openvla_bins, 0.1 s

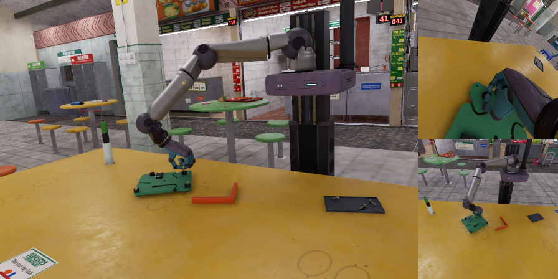R -98 120 1277, 9 94 32, 99 -10 2, 0, tips 17 36 106, 19 55 108, 6 44 71, -10 40 64, -21 39 58. Base. Camera 421, -8 -97 -22

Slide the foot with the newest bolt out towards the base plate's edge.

128 128 128 128 128 128 29 128 124 128 128 133 127 128 128 129 128 128 129 128 128 129 128 128 128
